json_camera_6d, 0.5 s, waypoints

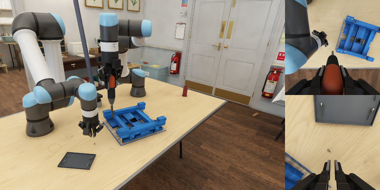R -267 203 942, -9 80 59, -100 -9 -3, 10. L -146 -54 825, -3 92 38, 68 -26 69, 36. Camera 624, 4 -92 -38
{"right": {"position": [-0.267, 0.203, 0.942], "rotation": [-0.027, 0.591, -0.806, -0.995, -0.091, -0.034], "gripper": 0.010}, "left": {"position": [-0.146, -0.054, 0.825], "rotation": [-0.735, -0.283, 0.617, 0.678, -0.262, 0.687], "gripper": 0.036}}

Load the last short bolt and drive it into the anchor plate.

{"right": {"position": [-0.266, 0.218, 0.955], "rotation": [0.484, 0.363, -0.796, -0.874, 0.166, -0.456], "gripper": 0.010}, "left": {"position": [-0.146, -0.055, 0.824], "rotation": [-0.735, -0.282, 0.617, 0.678, -0.262, 0.687], "gripper": 0.001}}
